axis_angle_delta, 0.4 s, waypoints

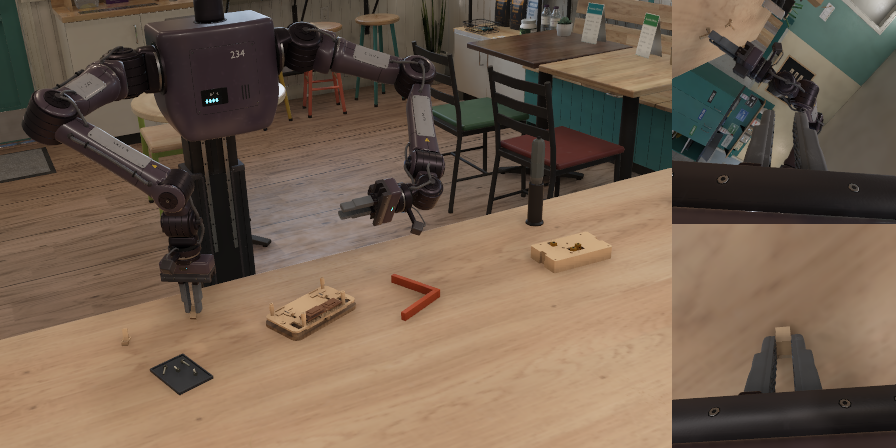R 416 -213 789, 0 0 -100, -55 -84 0, 13. L 475 143 961, 0 -100 0, 50 0 86, 16. Base. Camera 1965 -524 1662, -84 36 -41, 42 91 -5

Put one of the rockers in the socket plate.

right position: 0.0 -0.1 1.0; gripper: 0.0
left position: 0.0 -0.2 0.0; rotation: 0.36 0.93 -0.01 2.3; gripper: 2.3
base: 0.0 0.0 0.0
